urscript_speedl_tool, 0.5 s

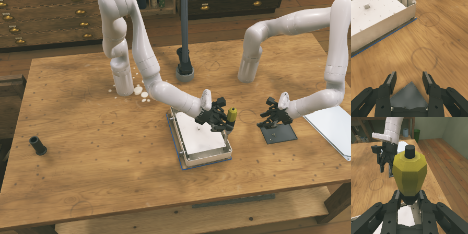R 199 914 681, 83 56 -3, -3 0 -100, 32. L 398 1057 806, -58 77 26, 42 1 91, 56. Camera 1131, 0 79 61, 100 0 0

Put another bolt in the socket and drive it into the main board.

speedl(in_tool([-0.004, -0.002, 0.004, 0.00, 0.00, 0.00]), a=5) # right
rq_move(255) # right
speedl(in_tool([-0.021, 0.039, -0.021, -0.31, -0.41, 0.48]), a=5) # left
rq_move(88) # left
